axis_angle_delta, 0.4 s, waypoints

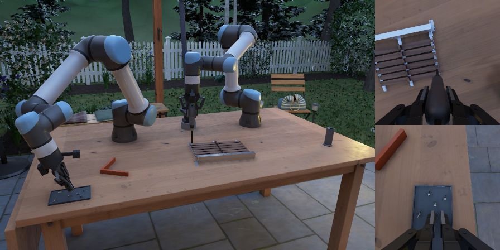R 619 -691 55, 0 35 -94, 100 0 0, 9. L 318 -93 205, 2 0 -100, -33 -94 0, 34. Camera 1639 -570 612, -90 31 -32, 32 95 1

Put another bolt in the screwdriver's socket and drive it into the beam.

right position: 0.0 0.0 0.0; gripper: 1.0
left position: -0.1 0.0 -0.3; gripper: 2.4
